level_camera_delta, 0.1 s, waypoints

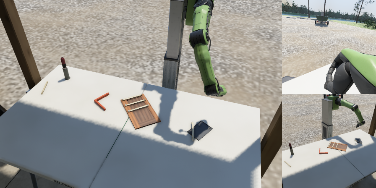R 469 999 1165, -7 88 46, 94 -10 34, 0, tips 18 39 106, 19 52 108, 7 44 68, -10 41 61. Base. Camera 1197, -1 65 76, 100 1 0

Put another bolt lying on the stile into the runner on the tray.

R497501500500500500500t500503499i500499499m500500500r500500501 B500500530
